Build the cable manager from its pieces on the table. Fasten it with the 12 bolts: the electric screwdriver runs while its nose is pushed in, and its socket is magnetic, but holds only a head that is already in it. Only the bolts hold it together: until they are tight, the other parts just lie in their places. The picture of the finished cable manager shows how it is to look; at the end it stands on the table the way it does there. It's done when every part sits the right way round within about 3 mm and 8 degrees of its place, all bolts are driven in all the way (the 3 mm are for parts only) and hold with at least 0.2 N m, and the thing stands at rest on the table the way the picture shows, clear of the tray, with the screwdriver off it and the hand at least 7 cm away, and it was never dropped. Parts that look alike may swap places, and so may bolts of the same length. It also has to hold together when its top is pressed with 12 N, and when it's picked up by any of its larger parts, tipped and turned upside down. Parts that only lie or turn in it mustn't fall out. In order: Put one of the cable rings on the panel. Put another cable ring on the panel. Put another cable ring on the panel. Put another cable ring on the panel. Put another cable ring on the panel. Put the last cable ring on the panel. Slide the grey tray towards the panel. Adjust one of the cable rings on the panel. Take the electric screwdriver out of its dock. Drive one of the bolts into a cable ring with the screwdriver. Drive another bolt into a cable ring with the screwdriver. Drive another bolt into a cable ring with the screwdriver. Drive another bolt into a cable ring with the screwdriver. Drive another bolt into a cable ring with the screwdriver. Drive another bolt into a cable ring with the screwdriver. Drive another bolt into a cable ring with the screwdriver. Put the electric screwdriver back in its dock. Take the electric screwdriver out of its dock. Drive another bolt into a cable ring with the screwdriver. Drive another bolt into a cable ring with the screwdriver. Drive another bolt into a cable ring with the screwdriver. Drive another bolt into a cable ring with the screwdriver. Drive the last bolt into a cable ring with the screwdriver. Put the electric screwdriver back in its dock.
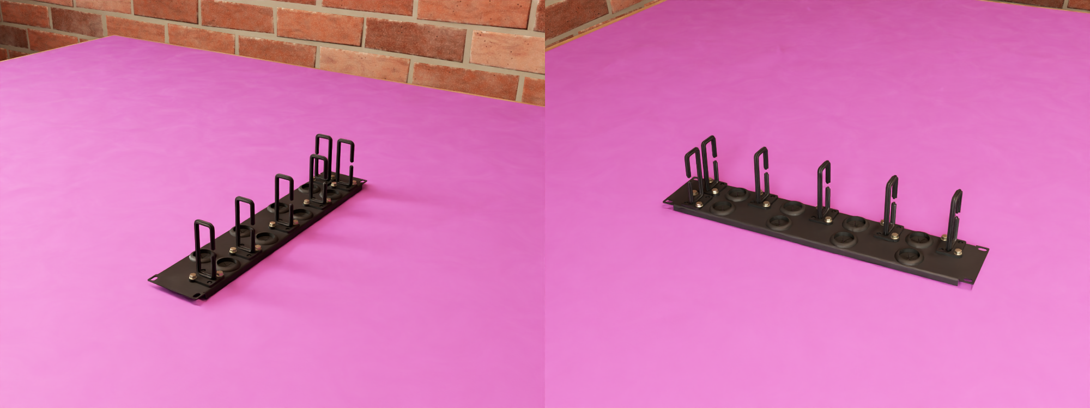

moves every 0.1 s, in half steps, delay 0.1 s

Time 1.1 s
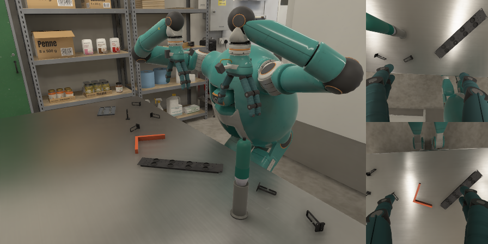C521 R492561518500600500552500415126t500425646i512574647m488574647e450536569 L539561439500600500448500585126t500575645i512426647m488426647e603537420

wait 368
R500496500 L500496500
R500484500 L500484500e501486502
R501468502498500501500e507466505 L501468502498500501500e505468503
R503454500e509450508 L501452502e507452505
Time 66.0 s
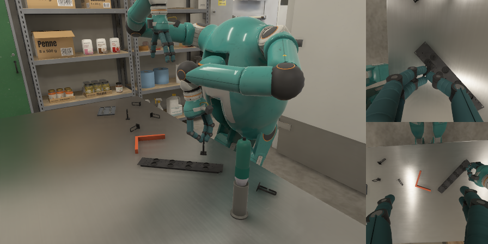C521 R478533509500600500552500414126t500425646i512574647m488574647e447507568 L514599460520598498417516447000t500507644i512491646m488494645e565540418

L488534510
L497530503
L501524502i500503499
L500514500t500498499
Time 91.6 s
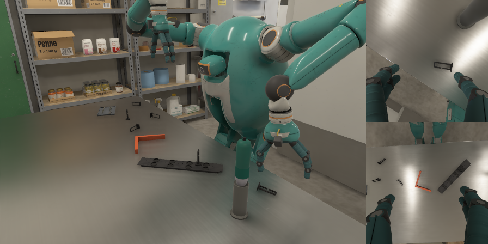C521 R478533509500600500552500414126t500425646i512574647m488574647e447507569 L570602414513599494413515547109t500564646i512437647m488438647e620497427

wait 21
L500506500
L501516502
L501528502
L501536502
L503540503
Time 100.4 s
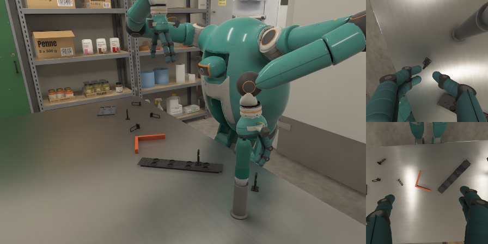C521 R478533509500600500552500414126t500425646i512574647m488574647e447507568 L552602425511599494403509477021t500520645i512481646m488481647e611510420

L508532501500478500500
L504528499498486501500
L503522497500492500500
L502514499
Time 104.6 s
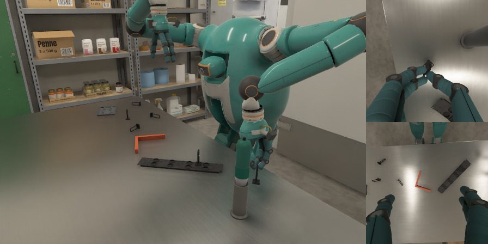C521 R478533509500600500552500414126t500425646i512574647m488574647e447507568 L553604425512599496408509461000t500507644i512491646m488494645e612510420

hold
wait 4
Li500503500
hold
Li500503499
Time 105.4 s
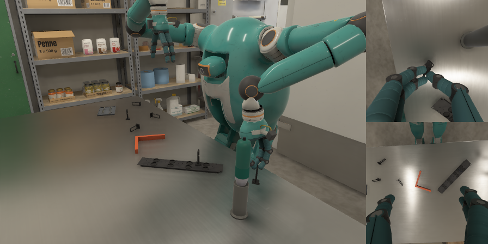C521 R478533509500600500552500414126t500425646i512574647m488574647e447507568 L553604425512599496408509461000t500507644i512491646m488494645e612510420

Lm500501500
hold
hold
hold
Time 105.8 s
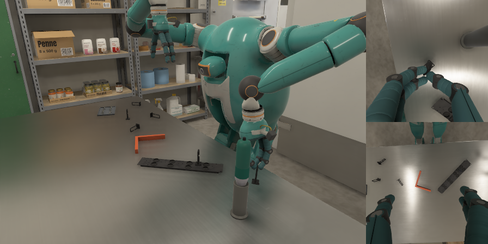C521 R478533509500600500552500414126t500425646i512574647m488574647e447507568 L553604425512599496408509461000t500507644i512491646m488495645e612510420

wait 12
Li500503499
hold
L497498505
L489494512
L478490526502498499500
L468488542502494499500
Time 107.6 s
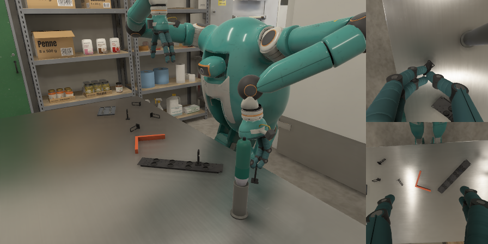C521 R478533509500600500552500414126t500425646i512574647m488574647e447507568 L552604426512599496408509461000t500507644i512492646m488495645e611511419

L458486556502494496500
L454484564502492496500
L454486567502492496500e438542484
L452490568502492496500
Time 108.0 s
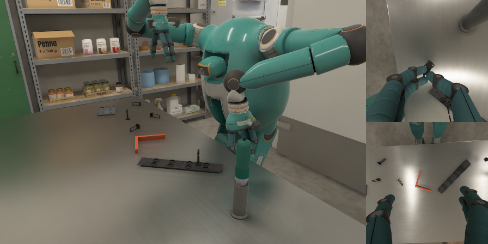C521 R478533509500600500552500414126t500425646i512574647m488574647e447507568 L544601437514599498410512457000t500507644i512492646m488495645e603519416

L450496565499494496500
L450502562497494497500t500499500
L451502554497494500500
L454502545497496500500
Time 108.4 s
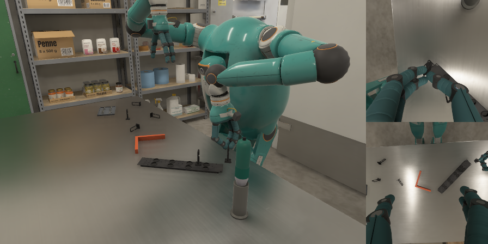C521 R478533509500600501552500414126t500425646i512574647m488574647e447507568 L532600453517599498413514452000t500507644i512492646m488495645e583532414

L463508531497496500500t500498499
L472514520
L485522513498500501500
L495526507498500501500
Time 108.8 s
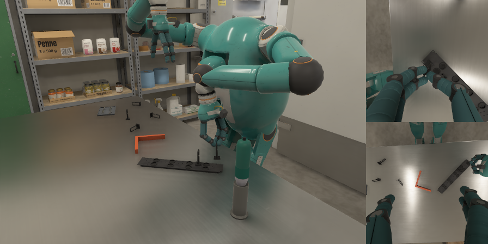C521 R478533509500600500552500414126t500425646i512574647m488574647e447507568 L525601459517598496414513450000t500507644i512492646m488495645e574537415

L500524503
L500518500
L500510500
hold
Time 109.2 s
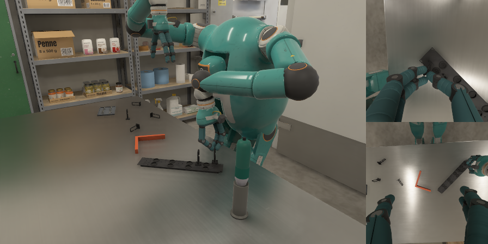C521 R478533509500600500552500414126t500425646i512574647m488574647e447507568 L525606459517598496414512450000t500507644i512492646m488495645e573540416

hold
hold
hold
hold
hold
Li500503499
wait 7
Lt500498500
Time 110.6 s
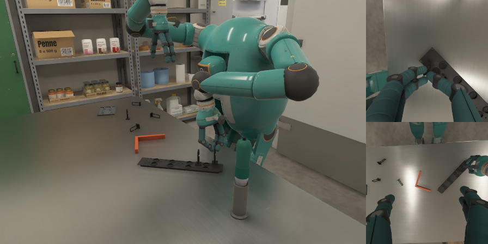C521 R478533509500600500552500414126t500425646i512574647m488574647e447507568 L525607459517599496414512450000t500507644i512492646m488495645e573540416

hold
hold
Lm500501500
Li500504499
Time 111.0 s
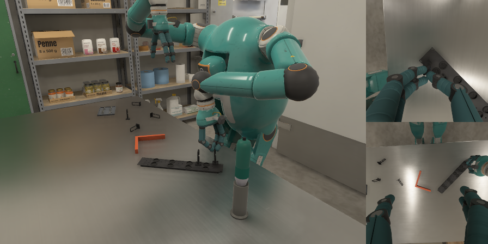C521 R478533509500600500552500414126t500425646i512574647m488574647e447507568 L525607459517599496414512450000t500507645i512492646m488495645e573540416

L502502499t500497499
L502506499501500502500
L502508499504502502500
L499508498504502502500m500501500
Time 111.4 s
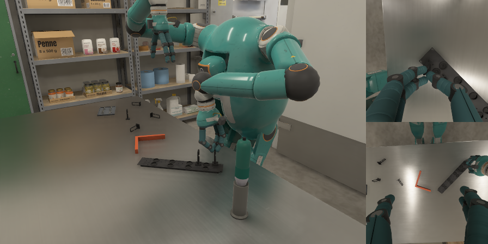C521 R478533509500600500552500414126t500425646i512574647m488574647e447507568 L525607459516599496414512450000t500507645i512492646m488495645e574540416

L499506498
L499504498
L499504498i500505498
L500504500
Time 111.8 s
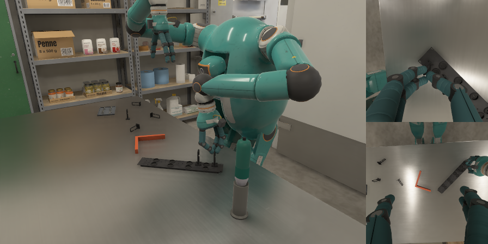C521 R478533509500600500552500414126t500425646i512574647m488574647e447507568 L525608459515599498414512451000t500507645i512492646m488495646e575541416

hold
L500502500
L500502500
hold
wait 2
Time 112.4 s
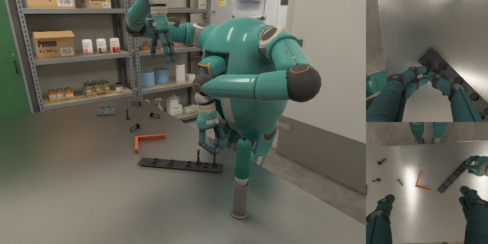C521 R478533509500600500552500414126t500425646i512574647m488574647e447507568 L525609459515599498414512451000t500506645i512492646m488495646e575541416

hold
hold
hold
hold
hold
hold
hold
hold
hold
hold
hold
hold
hold
hold
hold
Lt500497499
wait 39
Lt500498499i500503499
Lt500499500i500501500
Lt500501500i500499500m500499500
Lt500502500i500498500m500498500
Lt500502500
Lm500498500
Lt500504500i500497500m500496500
hold
Lt500504500i500499500m500496500
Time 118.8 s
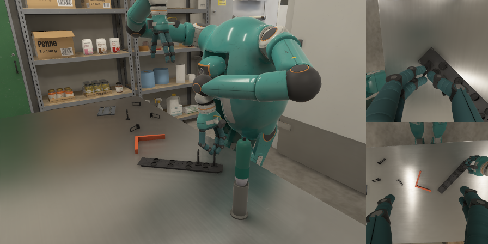C521 R478533509500600500552500414126t500425646i512574647m488574647e447507568 L525609459515599498414512451001t500509645i512489647m488493646e575541416

Lm500497501
Lt500505500i500496500m500494501
Lm500494501
L500494500t500506500i500494500m500493500
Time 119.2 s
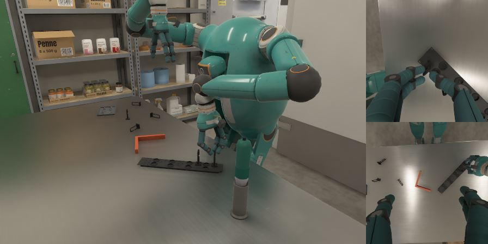C521 R478533509500600500552500414126t500425646i512574647m488574647e447507568 L525609459515599498414512451008t500513645i512487647m488488646e575541416

L500482500
L499468493i500497500
L500456482501500502500t500502500
L502448467e526450491
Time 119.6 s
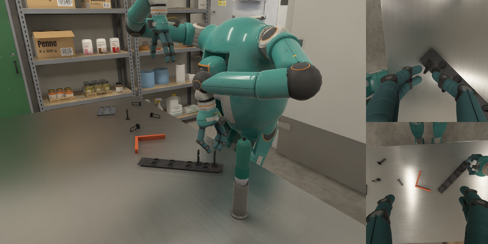C521 R478533509500600500552500414126t500425646i512574647m488574647e447507568 L525604458515599498414512451020t500519645i512482647m488482646e576537415

L502446452501498504500
L502444439499498506500
L506444435501500504500
L504438432501500504500
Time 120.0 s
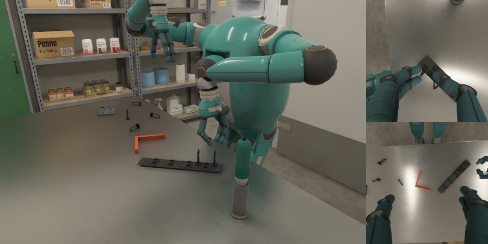C521 R478533509500600500552500414126t500425646i512574647m488574647e447507569 L525594449512599498414510450022t500520645i512481647m488482646e583528414

L501440432501498504500
L500442430499498506500
L500442428499498506500
L500442428499500506500
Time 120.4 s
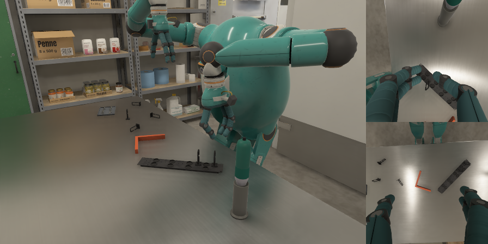C521 R478533509500600500552500414126t500425646i512574647m488574647e447507569 L525581434509600499414507450022t500520645i512481647m488482646e592518414

L501442426499500506500
L503440428501498504500
L504440429501498504500
L504444432499498506500
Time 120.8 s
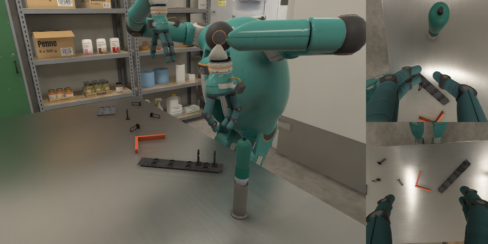C521 R478533509500600500552500414126t500425646i512574647m488574647e447507569 L526568419504600500414504449022t500520645i512481647m488482646e598511416

L504452439499498506500
L503462451499500506500
L503476469
L502484483
